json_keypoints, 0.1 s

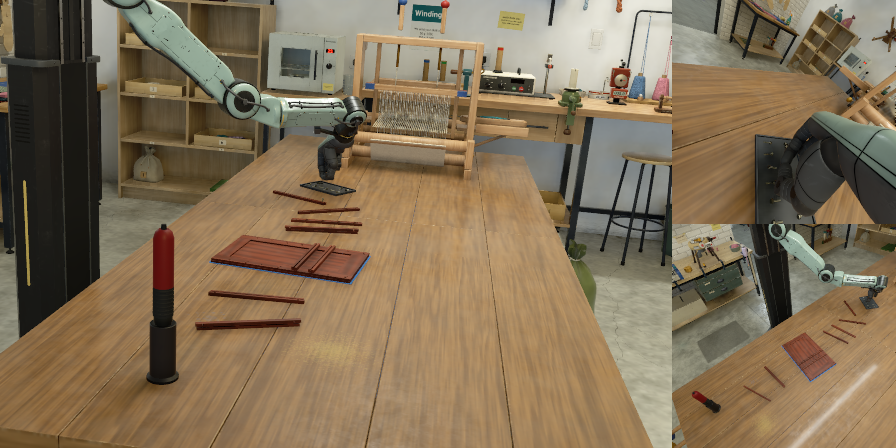R 474 505 27, -2 -4 -100, -56 83 -2, 0, tips 22 49 128, 25 64 130, 8 54 76, -13 52 68. Base. Camera 1140 -1741 566, -26 93 -28, 96 29 7
{"arm": {"points": [476.4, 510.5, 146.8, 479.5, 497.1, 27.2, 468.3, 513.7, 26.7], "thumb": [22.2, 48.8, 127.7], "index": [25.1, 63.9, 129.7], "middle": [8.2, 53.7, 75.9], "ring": [-13.3, 52.1, 67.7]}, "base": [0.0, 0.0, 0.000]}

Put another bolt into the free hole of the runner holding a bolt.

{"arm": {"points": [445.7, 486.3, 151.1, 443.3, 468.3, 32.1, 430.5, 483.7, 31.7], "thumb": [22.7, 52.9, 125.4], "index": [26.1, 60.7, 127.9], "middle": [8.2, 53.0, 76.2], "ring": [-13.3, 51.4, 67.7]}, "base": [0.2, 0.0, 0.000]}
